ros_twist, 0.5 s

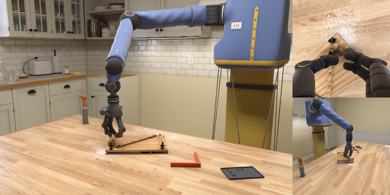R 830 -469 71, 0 0 -100, -25 -97 0, 12, tips 0 -18 158, 15 16 160, -15 16 160. Base. Camera 1840 362 523, -83 -52 -19, -53 85 0

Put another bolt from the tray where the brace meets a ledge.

twist: {linear: {x: 0.015, y: -0.002, z: -0.015}, angular: {x: 0.00, y: 0.00, z: -0.14}}
gripper: {position: 0.012}
thumb: {thumb_x: 0.000, thumb_y: 0.000, thumb_z: 0.000}
index: {index_x: 0.000, index_y: 0.000, index_z: 0.000}
middle: {middle_x: 0.000, middle_y: 0.000, middle_z: 0.000}
cmd_vel: {linear: {x: 0.000, y: 0.000}, angular: {z: 0.000}}
